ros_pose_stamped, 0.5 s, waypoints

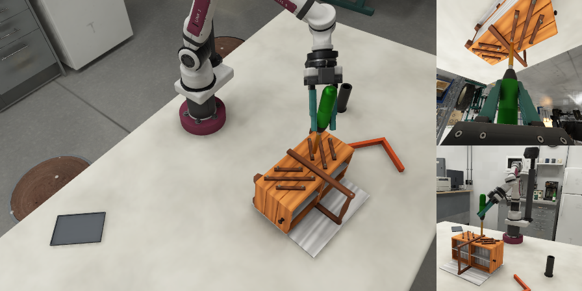R 460 -42 301, 44 -51 -74, 75 66 0, 33. Camera 645 -603 921, -44 45 -78, 77 64 -6
pose: {position: {x: 0.4600, y: -0.0421, z: 0.3010}, orientation: {x: 0.386, y: 0.848, z: -0.150, w: 0.330}}
gripper: {position: 0.0325}

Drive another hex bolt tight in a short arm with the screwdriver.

pose: {position: {x: 0.4585, y: -0.0436, z: 0.2961}, orientation: {x: 0.387, y: 0.848, z: -0.149, w: 0.331}}
gripper: {position: 0.0014}
